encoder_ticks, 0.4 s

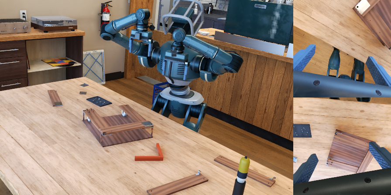R joints 120 32 -71 102 -55 116 -97, 333 -117 389, 1 0 -100, 0 100 0, 110. L joints 113 35 -78 101 -66 110 -108, 396 133 325, 0 0 -100, 0 -100 0, 110. Torso joints 302. Base. Camera 1869 762 803, -82 -44 -36, -49 87 8
3409,2416,1242,3214,1427,3362,944,110,3329,2451,1164,3198,1300,3301,821,110,302,0,0,2048

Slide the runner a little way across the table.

3409,2415,1243,3215,1428,3362,945,110,3329,2452,1164,3200,1301,3302,822,110,302,20,-19,2077
